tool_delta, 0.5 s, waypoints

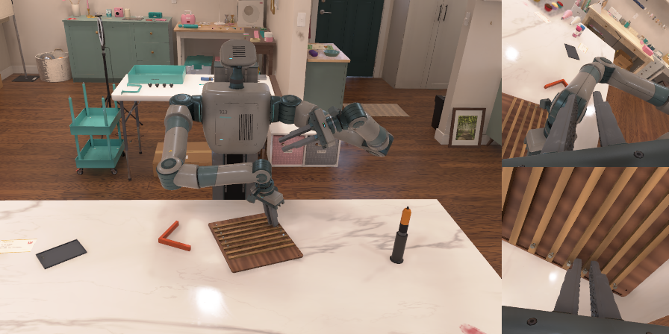R 113 985 1470, 21 96 19, -68 1 73, 13. L 131 627 1419, -91 42 -3, -32 -65 69, 24. Base. Camera 1775, 1 45 89, 100 -3 0

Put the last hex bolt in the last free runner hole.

R487499458 L500500500500500500500 B500500500
